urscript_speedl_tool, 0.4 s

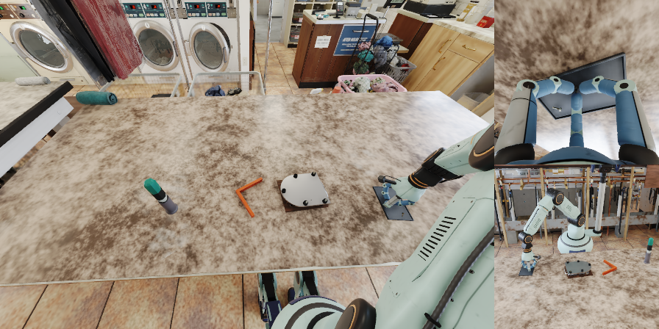R 583 631 301, 0 100 -1, 81 1 59, 11, tips 0 -13 132, 12 7 133, -12 7 133. Base. Camera 639, 0 78 62, 100 0 0

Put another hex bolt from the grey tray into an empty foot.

speedl(in_tool([0.001, -0.002, 0.009, 0.00, 0.00, 0.00]), a=5)
rq_move(236)
set_thumb([0.000, 0.000, 0.000])
set_index([0.000, 0.000, 0.000])
set_middle([0.000, 0.000, 0.000])
set_base([0.000, 0.000, 0.000])
